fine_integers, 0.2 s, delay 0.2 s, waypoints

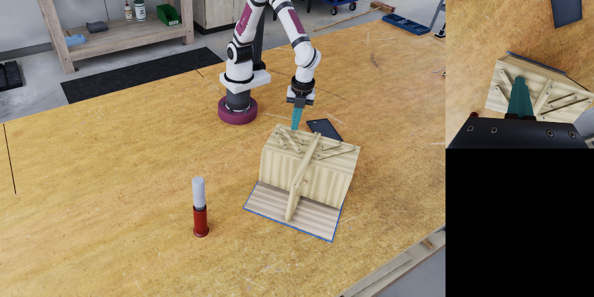R 366 -16 188, 0 0 -100, 66 75 0, 0. Camera 1007 -669 880, -64 38 -67, 50 86 1
36623,-1557,18773,-11132,-29328,9,0

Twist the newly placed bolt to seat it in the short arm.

36622,-1558,18573,41,-31380,8,0
